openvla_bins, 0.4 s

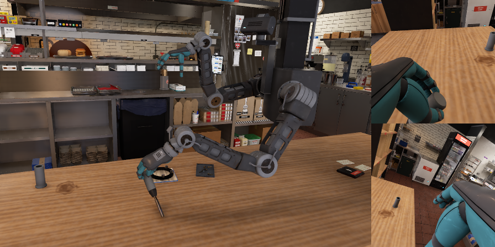R -76 -259 1326, -32 94 8, -94 -32 -10, 96, tips 15 -12 123, 21 106 124, 4 106 125, -13 107 122. L -158 200 1075, -35 74 58, 76 -15 64, 27, tips 15 -25 124, 23 -67 126, 6 -67 126, -10 -43 56. Base. Camera 623, 3 -96 -27

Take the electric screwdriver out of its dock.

128 128 128 128 128 128 255 128 128 128 128 128 128 128 128 128 128 128 128 141 105 108 171 120 164 32 128 128 128 128 128 128 128 128 128 128 128 128 128 128 128
